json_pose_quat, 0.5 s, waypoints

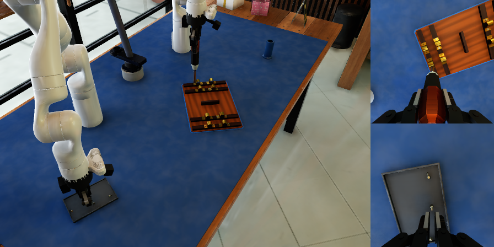R 345 -613 803, 0 0 -100, 85 -52 0, 7. L 288 90 967, 0 1 -100, 34 -94 -1, 30. Camera 875 -877 1617, -40 60 -70, 83 55 0
{"right": {"position": [0.345, -0.613, 0.803], "rotation": [0.001, -0.873, -0.487, 0.002], "gripper": 0.007}, "left": {"position": [0.288, 0.090, 0.967], "rotation": [0.004, -0.985, -0.174, -0.001], "gripper": 0.030}}

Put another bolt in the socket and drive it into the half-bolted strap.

{"right": {"position": [0.345, -0.614, 0.799], "rotation": [0.000, -0.867, -0.498, 0.001], "gripper": 0.009}, "left": {"position": [0.290, 0.090, 0.968], "gripper": 0.000}}
